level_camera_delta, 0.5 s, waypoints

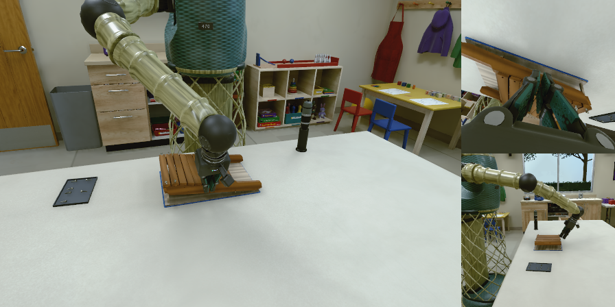R -58 442 694, -14 87 48, -94 3 -33, 6. Base. Camera 517, 1 45 89, 100 -2 0

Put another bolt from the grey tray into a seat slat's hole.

R499504499500500500494 B500500500
